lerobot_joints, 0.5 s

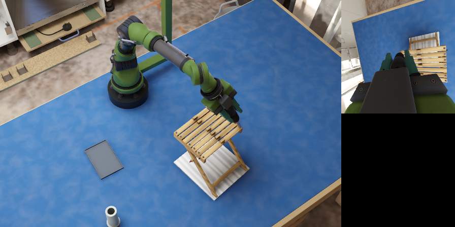R joints 19 22 31 67 -13 83 -21, 513 102 359, 33 42 -84, 13 -91 -40, 33. Camera 1139 -574 1605, -48 33 -81, 57 82 0
{"j1.pos": 19.4, "j2.pos": 22.2, "j3.pos": 31.0, "j4.pos": 66.7, "j5.pos": -12.8, "j6.pos": 83.5, "j7.pos": -21.4, "grip.pos": 35}

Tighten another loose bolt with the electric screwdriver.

{"j1.pos": 24.1, "j2.pos": 23.2, "j3.pos": 31.9, "j4.pos": 66.9, "j5.pos": -7.1, "j6.pos": 84.8, "j7.pos": -25.8, "grip.pos": 0}
